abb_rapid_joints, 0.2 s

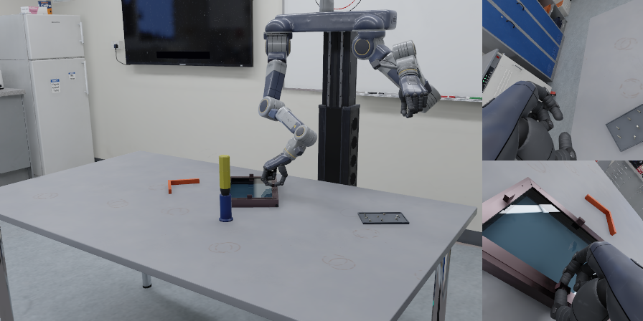R joints -27 34 -42 46 -14 -93 119, 459 0 28, 3 -6 -100, 54 -84 6, 0, tips 18 35 106, 19 54 108, 7 44 67, -10 42 59, -21 41 53. L joints -93 -52 122 106 36 -92 26, 420 491 331, 0 0 -100, -82 -58 0, 8, tips 17 -30 107, 18 -64 107, 6 -44 74, -10 -40 66, -22 -39 59. Torso joints 691. Base. Camera 2020 999 602, -78 -57 -24, -59 81 -2
T_ROB_R: MoveAbsJ [-26.6,33.7,-42.4,46.3,-13.6,-92.7,118.7], vmax, fine, tool0;
T_ROB_R: g_MoveTo 0.0;
T_ROB_R: Set_thumb [18.2,35.1,106.2];
T_ROB_R: Set_index [19.3,54.0,107.8];
T_ROB_R: Set_middle [6.7,43.6,66.6];
T_ROB_R: Set_ring [-10.2,41.8,59.0];
T_ROB_R: Set_little [-21.2,41.1,53.3];
T_ROB_L: MoveAbsJ [-93.4,-52.2,121.6,106.5,35.8,-92.3,26.5], vmax, fine, tool0;
T_ROB_L: g_MoveTo 8.5;
T_ROB_L: Set_thumb [17.4,-30.3,106.6];
T_ROB_L: Set_index [17.9,-64.0,107.4];
T_ROB_L: Set_middle [6.4,-43.5,74.3];
T_ROB_L: Set_ring [-9.7,-40.0,65.6];
T_ROB_L: Set_little [-21.5,-39.1,59.1];
Set_torso [690.8];
Set_base [0.0,0.0,0.0];

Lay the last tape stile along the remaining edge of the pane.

T_ROB_R: MoveAbsJ [-26.3,33.7,-42.4,46.3,-13.7,-92.6,118.5], vmax, fine, tool0;
T_ROB_R: Set_thumb [18.7,38.2,104.6];
T_ROB_R: Set_index [19.1,50.6,106.9];
T_ROB_R: Set_ring [-10.4,41.3,59.8];
T_ROB_R: Set_little [-20.9,41.1,53.3];
T_ROB_L: g_MoveTo 8.4;
T_ROB_L: Set_thumb [17.4,-30.6,106.4];
T_ROB_L: Set_index [17.9,-63.9,107.3];
T_ROB_L: Set_middle [6.4,-43.5,74.5];
T_ROB_L: Set_ring [-9.7,-40.0,65.5];
T_ROB_L: Set_little [-21.5,-39.1,59.2];
